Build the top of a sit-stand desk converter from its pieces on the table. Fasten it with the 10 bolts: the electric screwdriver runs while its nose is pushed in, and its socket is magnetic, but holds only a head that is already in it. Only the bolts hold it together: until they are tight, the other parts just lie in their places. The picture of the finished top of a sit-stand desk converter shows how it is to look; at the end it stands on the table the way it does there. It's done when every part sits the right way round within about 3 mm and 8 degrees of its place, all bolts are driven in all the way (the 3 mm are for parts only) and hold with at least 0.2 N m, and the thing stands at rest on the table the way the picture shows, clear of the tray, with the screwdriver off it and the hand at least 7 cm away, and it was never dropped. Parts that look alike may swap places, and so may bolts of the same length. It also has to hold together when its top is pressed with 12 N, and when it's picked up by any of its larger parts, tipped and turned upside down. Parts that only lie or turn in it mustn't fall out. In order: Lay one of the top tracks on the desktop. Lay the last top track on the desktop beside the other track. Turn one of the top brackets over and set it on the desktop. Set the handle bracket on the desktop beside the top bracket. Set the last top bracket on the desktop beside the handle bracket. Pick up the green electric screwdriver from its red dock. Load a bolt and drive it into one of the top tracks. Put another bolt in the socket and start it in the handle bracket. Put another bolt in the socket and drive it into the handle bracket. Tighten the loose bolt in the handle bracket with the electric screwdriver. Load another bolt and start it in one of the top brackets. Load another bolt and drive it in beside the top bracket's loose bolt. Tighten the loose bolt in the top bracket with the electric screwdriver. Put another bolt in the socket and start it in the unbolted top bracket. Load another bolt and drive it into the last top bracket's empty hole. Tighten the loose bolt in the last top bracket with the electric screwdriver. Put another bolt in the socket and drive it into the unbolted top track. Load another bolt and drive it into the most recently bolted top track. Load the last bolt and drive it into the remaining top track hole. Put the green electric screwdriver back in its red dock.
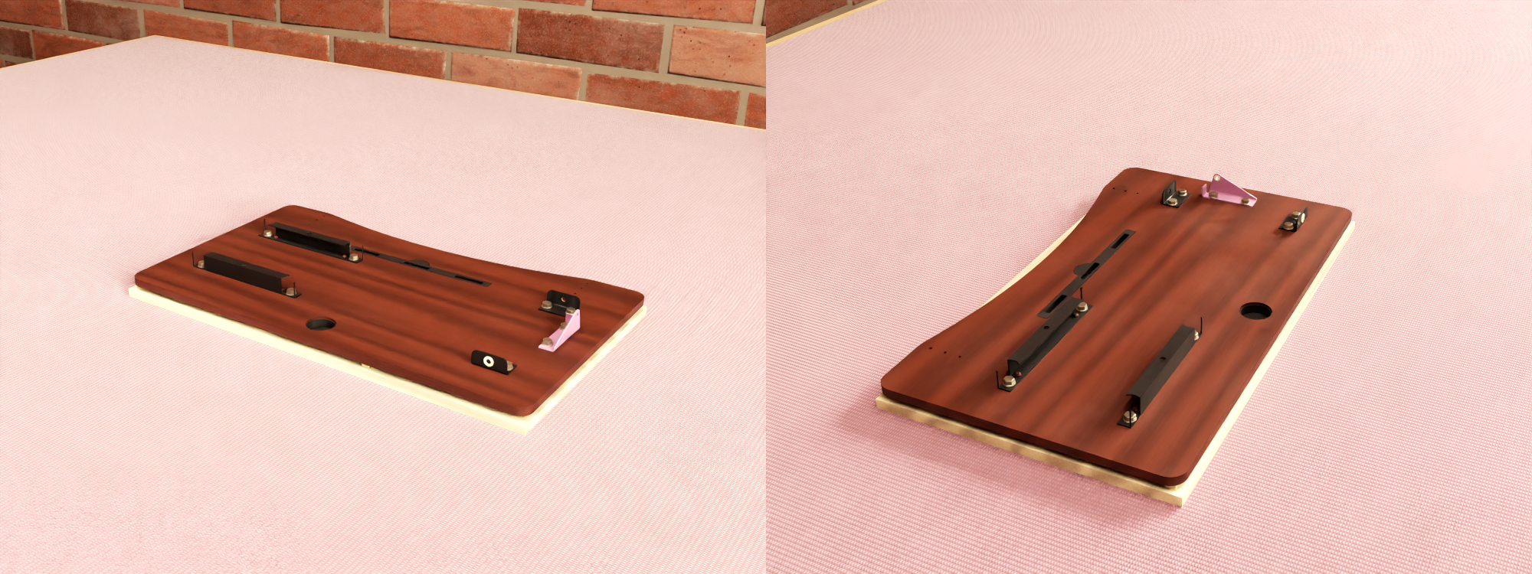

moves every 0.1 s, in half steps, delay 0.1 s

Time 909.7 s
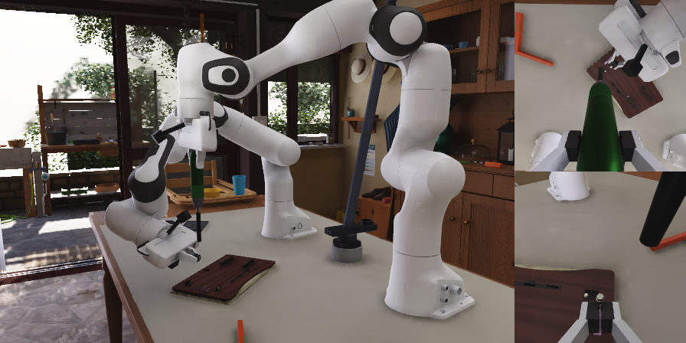C508 R460595530589534469467500406002e450514641 L461534524498600499455500590033e580458518

R503488479496502491500
hold
R502500499
hold
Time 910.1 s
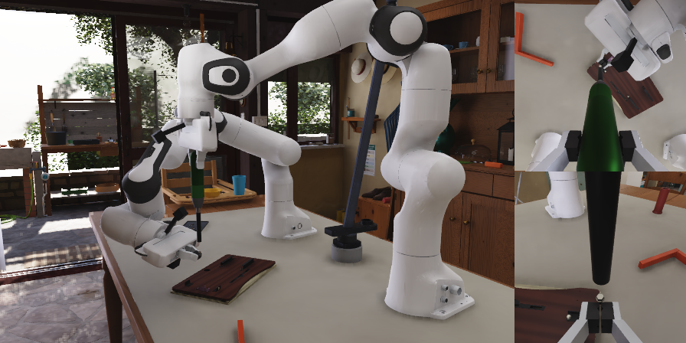C508 R461591524591526468467499406002e450519639 L462534524498600499455500589033e580458518

hold
hold
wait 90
R500496500 L501498502501498502500
R497490499 L500498500501492502500
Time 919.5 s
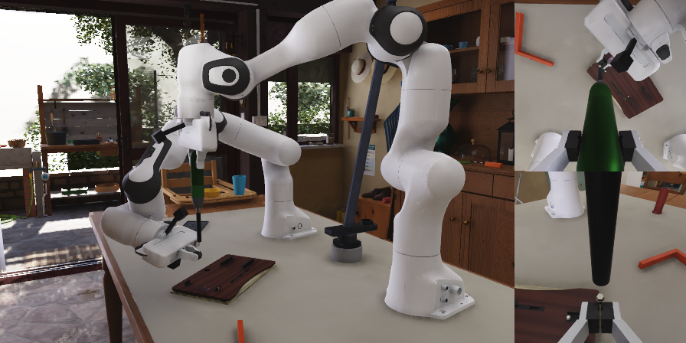C508 R462591524591526468467499406002e450519639 L462534524498600499455500589033e580458519

R497482499 L500496500500490500500
R497480502
R498482501
R498490501
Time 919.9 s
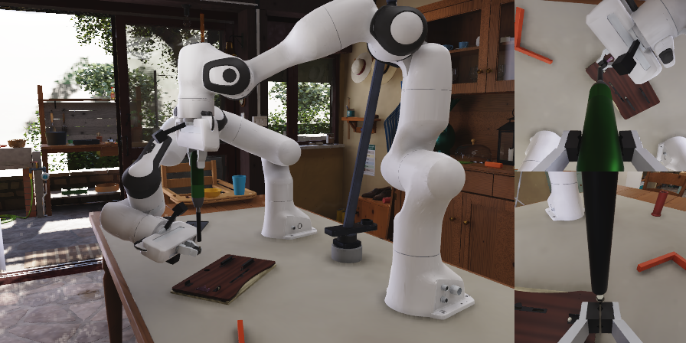C508 R461587524591526468467499406002e450517640 L462534524498600499451500587033e580458519

hold
hold
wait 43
L499502498
L499506498
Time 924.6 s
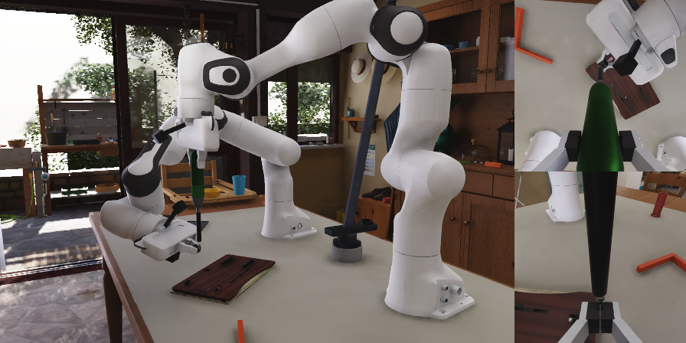C508 R461587524591526468467499406002e450517640 L462534524498600499451500587033e580458518

L499506498
hold
hold
hold
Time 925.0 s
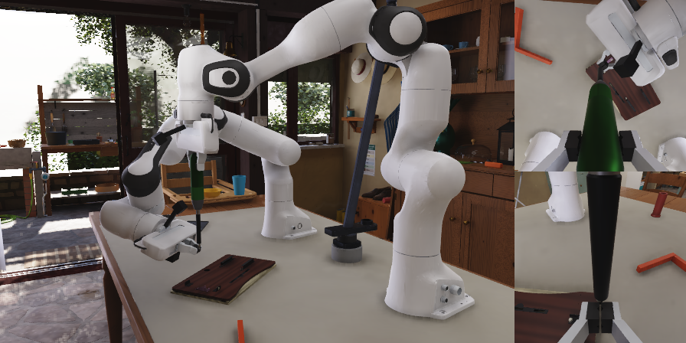C508 R461587524591526468467499406002e450517640 L461535524498600499451500587033e579458518

hold
hold
hold
hold
hold
hold
hold
hold
hold
hold
hold
hold
hold
hold
hold
hold
hold
hold
hold
hold
hold
hold
L501496502
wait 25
L500502500
L500504500
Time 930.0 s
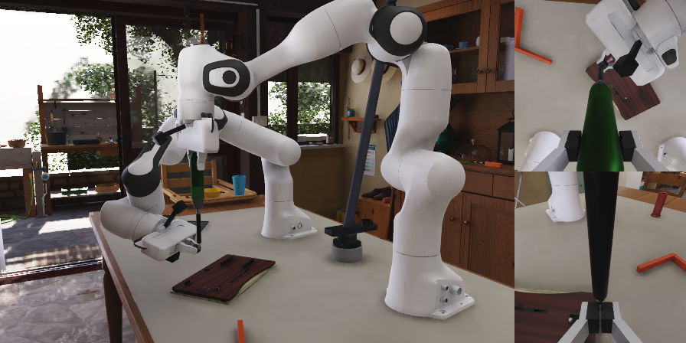C508 R461587524591526468467499406002e450517640 L461535524498600499451500587033e580458518

L500506500
L500506500
L500506500
hold
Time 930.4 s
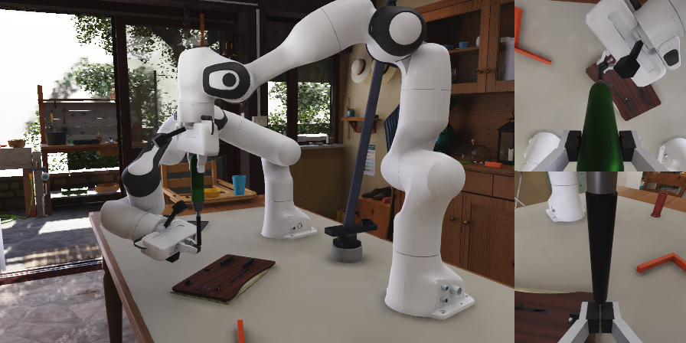C508 R461587524591526468467499406002e450517640 L461537524498600499451500587033e579458518

R500498500
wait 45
R500500500500500500516
hold
hold
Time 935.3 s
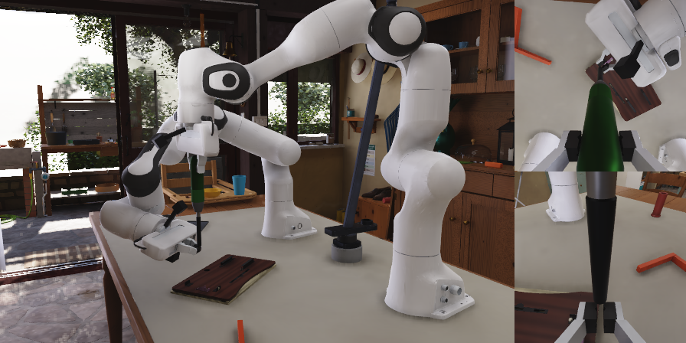C508 R461587524591526468467499406018e450517640 L462537524498600499451500587033e579458518

hold
hold
hold
hold
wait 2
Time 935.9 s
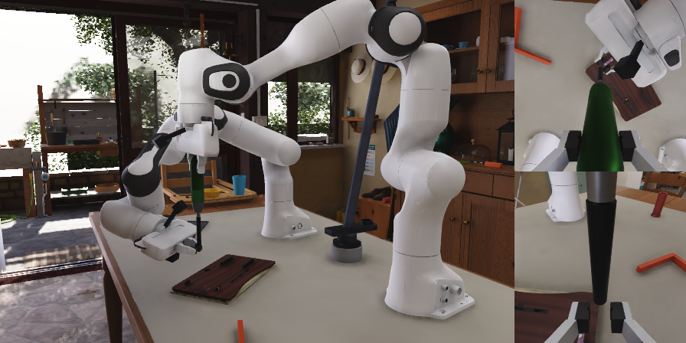C508 R461587524591526468467499406018e450517640 L461537524498600499451500587033e579458518

hold
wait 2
R491498504
R469490511
R448486527503502501500
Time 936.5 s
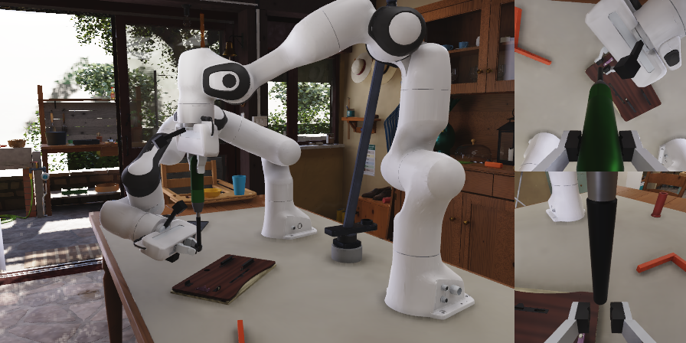C508 R460586525591526468467499406018e450517641 L461537524498600499451500587033e579458518

R439488550508502504500
R446494571514502507500 L504504502
R465502588520504508500 L511524509
R481512599524508511500 L520546516
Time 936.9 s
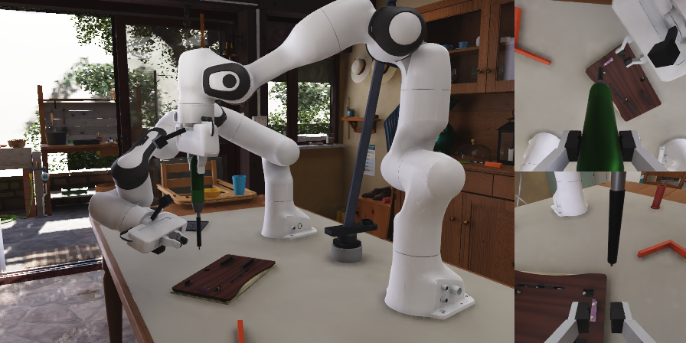C508 R448584537589532468465505407018e449509649 L462538525498600499451499587033e580458519

R489516603526508514500e515426555 L529566519
R490514605526508514500 L533576521
R490514605526508514500 L529578522498500501500
R490514605526508514500 L523570516
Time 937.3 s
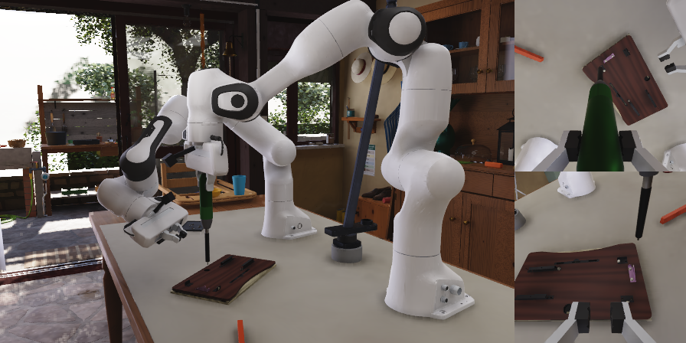C508 R445587556584544469458517411018e452497657 L467551528498600499451499587033e580458519

R489514603526510514500 L514554510
R489516603524510515500 L505536504
R491516602524510515500 L501514502
R490516605524512515500 L500502500
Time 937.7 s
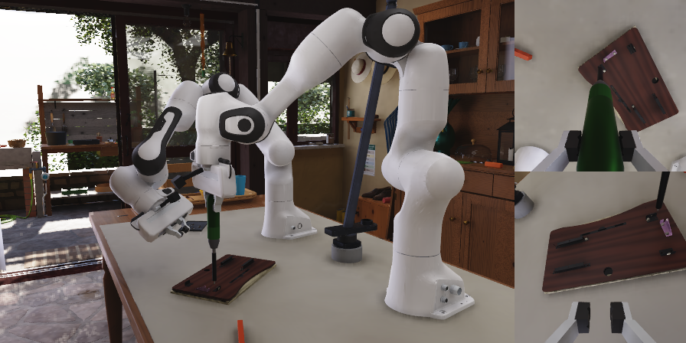C508 R443591581576559472448529420018e462480666 L470564531497600499451500587033e577459519

R489514603524512515500
R489514603524512515500
R489514603523514516500
R487514604523514516500
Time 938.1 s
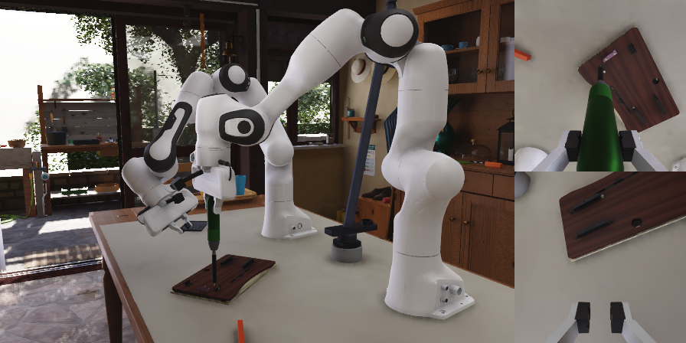C508 R441594603566571476436536432018e473471670 L470564531497600499451500587033e577459519

R489514603522514515500
R488514601520516516500
R487514604521516517500
R489514603521516517500
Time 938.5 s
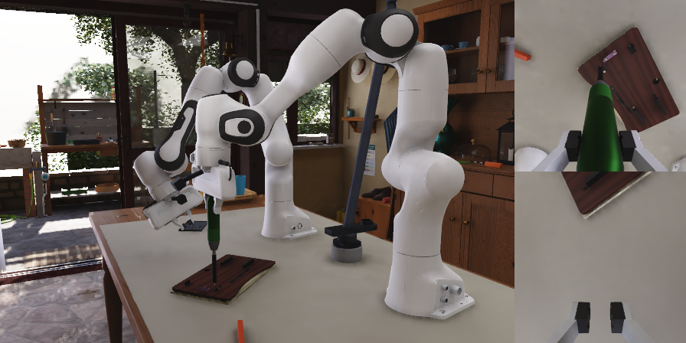C508 R438598626554581479424537446018e481466673 L470564531497600499451500587033e577459519

R489514603518518517500
R489514603518518517500
R489514603518518517500
R489514603517518518500
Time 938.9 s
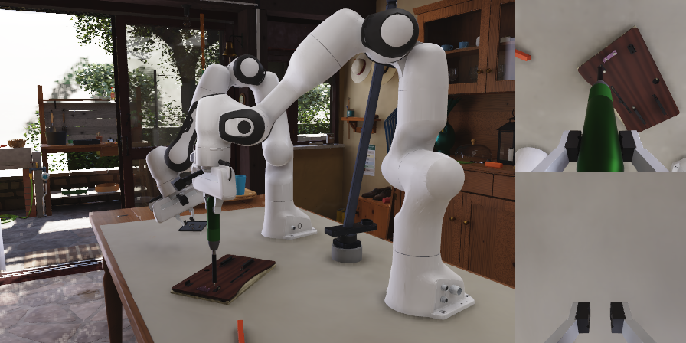C508 R435601648541590484414533462018e487463676 L470564531497600499451500587033e577459519

R487514604517518518500
R487514604517518518500
R487514604515520519500
R487514604515520519500
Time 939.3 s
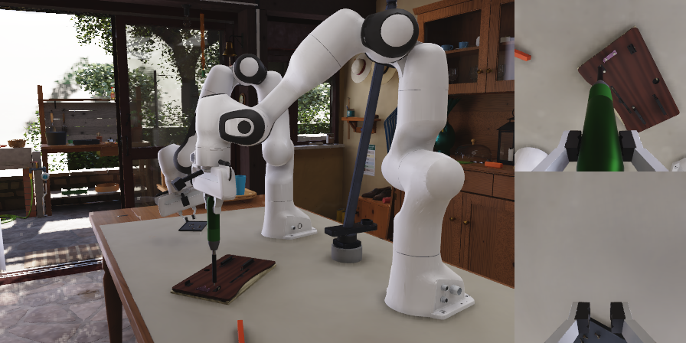C508 R433603668529595489406526476018e490462679 L470564531497600499451500587033e577459519

R486514603515520519500
R486516603513520520500
R487516604510522519500e488508537
R488518601510522519500
